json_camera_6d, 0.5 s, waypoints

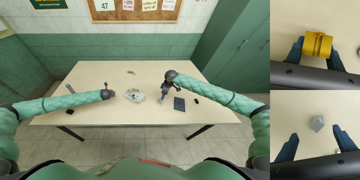R 250 44 781, -1 67 74, -48 65 -59, 70. L -233 31 880, -5 -1 100, 100 5 5, 42. Base. Head -1 47. Camera 718, 0 -67 -74
{"right": {"position": [0.250, 0.044, 0.781], "rotation": [0.876, 0.360, -0.321, -0.482, 0.645, -0.593], "gripper": 0.070}, "left": {"position": [-0.233, 0.031, 0.880], "rotation": [0.049, -0.999, -0.009, 0.998, 0.049, 0.048], "gripper": 0.042}, "base": [0.000, 0.000, 0.000], "head": [-0.011, 0.825]}

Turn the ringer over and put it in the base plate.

{"right": {"position": [0.251, 0.044, 0.782], "rotation": [0.876, 0.360, -0.321, -0.482, 0.645, -0.593], "gripper": 0.070}, "left": {"position": [-0.162, 0.000, 0.883], "rotation": [0.273, -0.776, 0.568, 0.932, 0.360, 0.045], "gripper": 0.032}, "base": [0.000, 0.000, 0.000], "head": [-0.012, 0.825]}
